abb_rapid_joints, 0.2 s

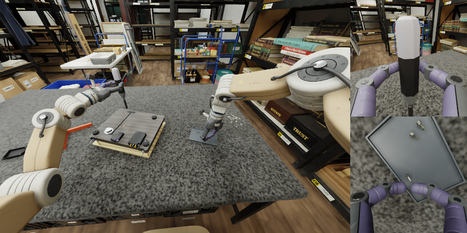R joints 113 10 -138 69 -48 37 -147, 501 -203 782, -4 9 -100, 53 -84 -10, 6, tips 0 -11 130, 0 11 131. L joints 51 14 3 72 -41 -21 115, 716 243 1005, 90 -43 -2, -43 -90 1, 25, tips 0 22 145, 0 -20 146. Torso joints 375. Base. Head -4 39. Camera 123 -6 1255, 77 -6 -63, -8 -100 0
T_ROB_R: MoveAbsJ [113.1,9.6,-138.5,68.9,-48.0,36.9,-147.3], vmax, fine, tool0;
T_ROB_R: g_MoveTo 5.6;
T_ROB_R: Set_thumb [0.0,-11.2,130.3];
T_ROB_R: Set_index [0.0,11.0,130.7];
T_ROB_L: MoveAbsJ [50.8,13.7,3.4,72.4,-40.7,-20.8,115.4], vmax, fine, tool0;
T_ROB_L: g_MoveTo 25.2;
T_ROB_L: Set_thumb [0.0,21.8,145.4];
T_ROB_L: Set_index [0.0,-20.0,145.7];
Set_torso [375.4];
Set_base [0.0,0.0,0.0];
Set_head [-4.4,39.1];

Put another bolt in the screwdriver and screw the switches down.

T_ROB_R: MoveAbsJ [113.1,9.7,-138.5,69.0,-48.0,36.9,-147.3], vmax, fine, tool0;
T_ROB_R: Set_thumb [0.0,-10.7,129.9];
T_ROB_R: Set_index [0.0,11.2,130.8];
T_ROB_L: MoveAbsJ [50.8,13.7,3.4,72.5,-40.7,-20.8,115.5], vmax, fine, tool0;
T_ROB_L: g_MoveTo 10.0;
T_ROB_L: Set_thumb [0.0,-7.6,131.5];
T_ROB_L: Set_index [0.0,24.0,117.5];
Set_base [0.0,-0.1,0.0];
Set_head [-4.5,39.1];
